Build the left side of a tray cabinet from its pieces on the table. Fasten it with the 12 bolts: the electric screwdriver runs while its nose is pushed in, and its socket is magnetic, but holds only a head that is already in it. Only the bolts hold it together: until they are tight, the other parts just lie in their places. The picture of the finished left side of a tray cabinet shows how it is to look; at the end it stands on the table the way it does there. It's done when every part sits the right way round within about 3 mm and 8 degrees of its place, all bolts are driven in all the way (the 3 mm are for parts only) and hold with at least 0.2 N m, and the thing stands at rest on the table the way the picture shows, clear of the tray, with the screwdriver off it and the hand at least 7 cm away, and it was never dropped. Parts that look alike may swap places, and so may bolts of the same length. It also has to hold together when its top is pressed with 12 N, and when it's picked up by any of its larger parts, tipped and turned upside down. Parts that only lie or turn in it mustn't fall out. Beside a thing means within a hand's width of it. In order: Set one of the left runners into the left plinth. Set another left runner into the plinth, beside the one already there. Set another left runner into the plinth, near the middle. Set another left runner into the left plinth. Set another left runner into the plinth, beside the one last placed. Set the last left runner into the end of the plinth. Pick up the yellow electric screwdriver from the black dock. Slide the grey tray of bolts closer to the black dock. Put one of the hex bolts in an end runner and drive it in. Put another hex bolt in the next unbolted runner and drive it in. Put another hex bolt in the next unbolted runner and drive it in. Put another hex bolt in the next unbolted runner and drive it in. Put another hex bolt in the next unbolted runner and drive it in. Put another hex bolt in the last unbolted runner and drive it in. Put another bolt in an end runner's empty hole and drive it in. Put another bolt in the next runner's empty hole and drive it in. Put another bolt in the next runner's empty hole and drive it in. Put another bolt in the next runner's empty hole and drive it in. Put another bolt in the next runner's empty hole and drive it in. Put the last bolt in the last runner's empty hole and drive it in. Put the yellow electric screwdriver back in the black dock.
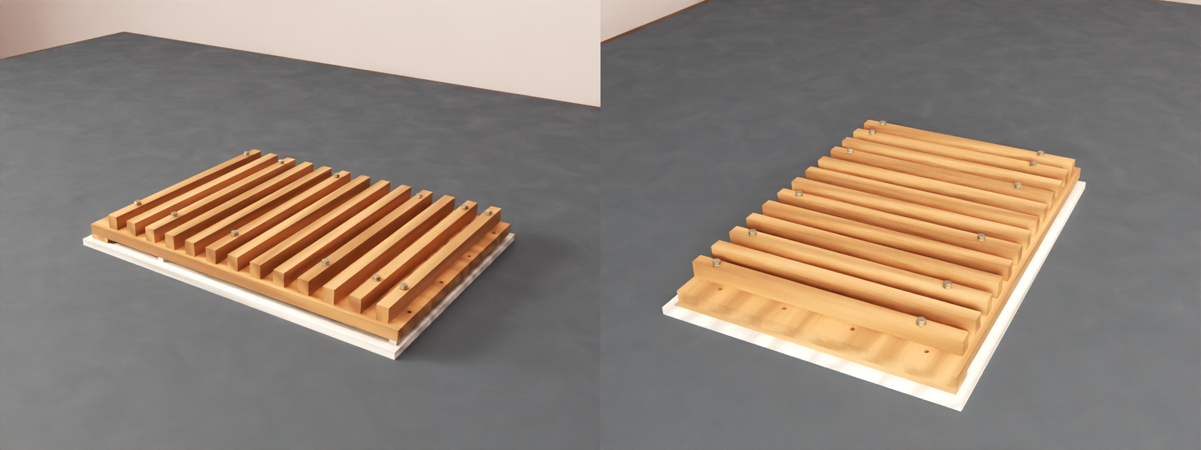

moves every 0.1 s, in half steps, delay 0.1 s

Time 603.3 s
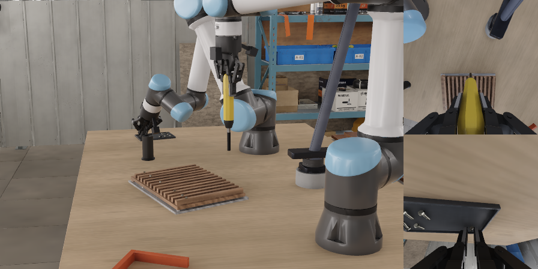C514 R442637813470578554412499452010 L523571659502600501549500413028

hold
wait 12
R500508500498500498495
hold
hold
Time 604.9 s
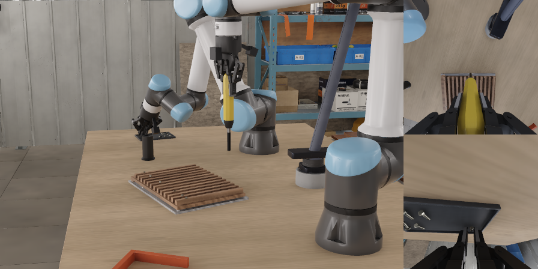C514 R442637813470578555412500453006 L523571659502600501549500413028

hold
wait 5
R500504498
R500498498
R501486494500498498500
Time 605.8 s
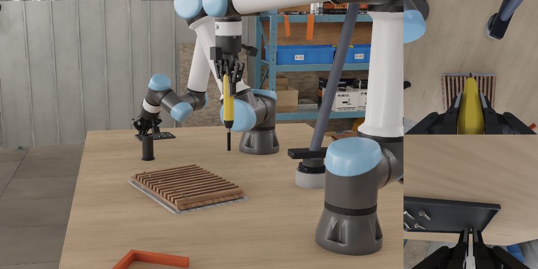C514 R442637813470579554412500453006 L523571659502600501549500413028

R504472489501498496500
R511466473502494489500
R517466454500490482500
R526464434501486473500
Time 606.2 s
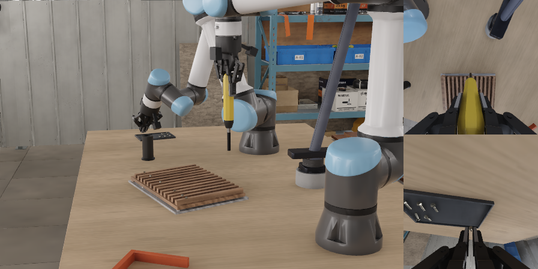C514 R444632809473580554414505449006 L523571659502600501549500413028

R531468417501480465500
R533470406503478461500
R532470404500478459500
R535468399498476460500
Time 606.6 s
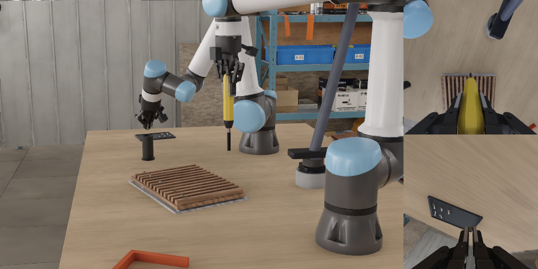C514 R451625790486584552427527438006 L523571659502600501549500413028

R534472402496478460500
R535472399496476458500
R538474401494476458500
R538476403492476461500
